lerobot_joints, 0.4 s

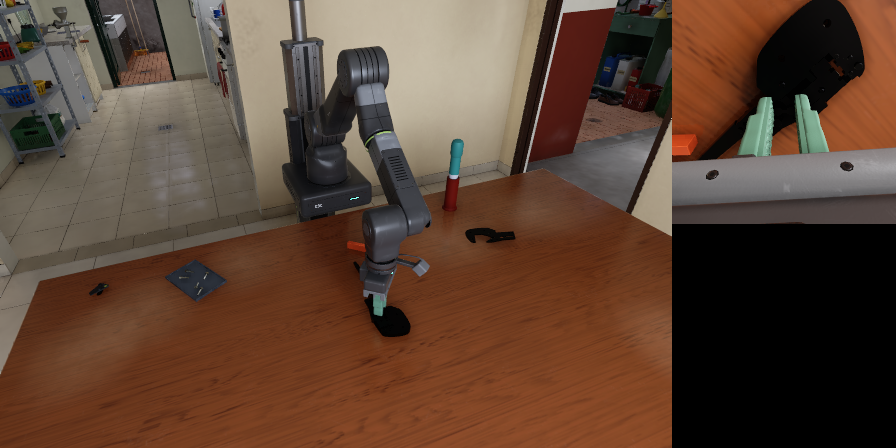R joints 2 61 61 0 57 -51, 690 -82 30, -1 0 -100, 77 -64 0, 18. Torso joints 420. Base. Camera 1305 -375 703, -80 25 -55, 33 94 -4
{"j1.pos": 1.5, "j2.pos": 61.4, "j3.pos": 61.0, "j4.pos": -0.1, "j5.pos": 57.3, "j6.pos": -51.4, "grip.pos": 17, "t1.pos": 419.7, "forward.pos": 0.0, "left.pos": 0.0, "turn_left.pos": 0.0}

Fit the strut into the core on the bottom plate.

{"j1.pos": 1.5, "j2.pos": 61.4, "j3.pos": 61.1, "j4.pos": -0.3, "j5.pos": 57.0, "j6.pos": -51.4, "grip.pos": 30, "t1.pos": 419.6, "forward.pos": 0.1, "left.pos": 0.0, "turn_left.pos": 0.0}
